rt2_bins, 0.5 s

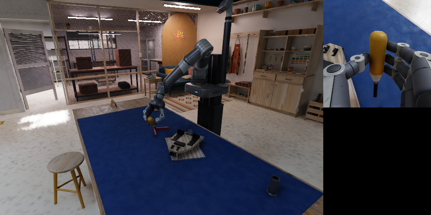R 640 193 205, 58 46 -67, 65 -75 6, 28, tips 0 -26 175, 30 25 178, 0 25 177, -30 25 178. Base. Camera 1134 1188 690, -47 -82 -33, -86 50 -2

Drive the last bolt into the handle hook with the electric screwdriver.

0 108 183 143 154 102 188 233 128 128 128 128 128 128 128 128 128 128 128 128 128 128 128
